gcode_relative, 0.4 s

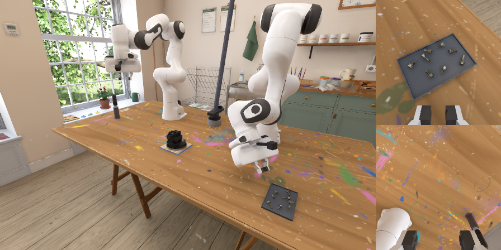R 432 -397 1111, 0 0 -100, 58 -82 0, 47. L 494 446 838, 35 61 -71, 86 -51 -1, 16. Camera 1137 532 1252, -77 -52 -37, -56 83 0

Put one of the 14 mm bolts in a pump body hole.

T2 G91 G1 X0.1 Y2.8 Z-0.6 A-0.1 B-0.3 C1.0 S15.6
